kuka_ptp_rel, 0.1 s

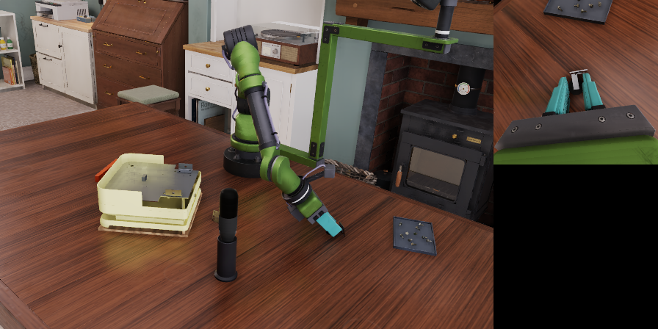R joints -27 45 25 106 26 52 38, 164 397 785, -55 42 -72, 61 79 0, 26. Camera 1057 870 1362, -70 -59 -40, -66 75 5

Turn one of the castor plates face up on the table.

PTP_REL {A1 -2.01, A2 -2.09, A3 -1.44, A4 -0.34, A5 -1.56, A6 0.28, A7 2.86}
GRIP(0.0)
